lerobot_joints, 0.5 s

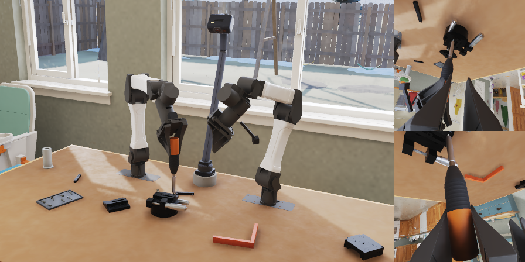R joints 52 -4 92 48 90 0, 293 2 231, 42 55 -72, -79 61 1, 36. L joints 25 -20 94 73 64 -34, 259 149 258, 25 -60 -76, 92 39 -1, 24. Camera 1555 667 728, -87 -40 -28, -42 91 2
{"right_j1.pos": 52.3, "right_j2.pos": -4.1, "right_j3.pos": 92.0, "right_j4.pos": 48.2, "right_j5.pos": 89.7, "right_j6.pos": 0.1, "right_grip.pos": 48, "left_j1.pos": 25.0, "left_j2.pos": -20.4, "left_j3.pos": 94.4, "left_j4.pos": 73.4, "left_j5.pos": 63.9, "left_j6.pos": -33.8, "left_grip.pos": 32}

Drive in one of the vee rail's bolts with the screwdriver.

{"right_j1.pos": 52.3, "right_j2.pos": -4.7, "right_j3.pos": 93.2, "right_j4.pos": 47.4, "right_j5.pos": 89.8, "right_j6.pos": 0.3, "right_grip.pos": 35, "left_j1.pos": 25.0, "left_j2.pos": -20.4, "left_j3.pos": 94.4, "left_j4.pos": 73.4, "left_j5.pos": 63.9, "left_j6.pos": -33.8, "left_grip.pos": 32}
